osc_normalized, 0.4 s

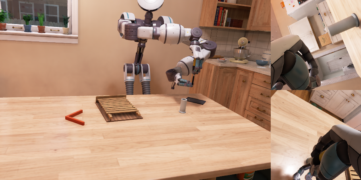R 779 133 276, -13 -1 -99, 96 -26 -12, 21, tips 21 39 152, 33 79 154, 9 81 154. L 782 135 167, 77 64 -7, -64 75 -18, 0, tips 24 -50 133, 28 -66 135, 9 -56 82. Base. Camera 2050 -702 539, -91 30 -29, 29 96 8

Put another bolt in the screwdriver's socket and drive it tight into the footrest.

[0.001, -0.002, -0.037, 0.004, 0.003, 0.009, 0.90, 0.000, 0.000, 0.000, 0.000, 0.000, 0.000, 0.000, 0.000, 0.000, 0.002, 0.000, -0.002, 0.000, 0.000, 0.000, 1.00, 0.000, 0.000, 0.000, 0.000, 0.000, 0.000, 0.000, 0.000, 0.000, 0.000, 0.000, 0.000]
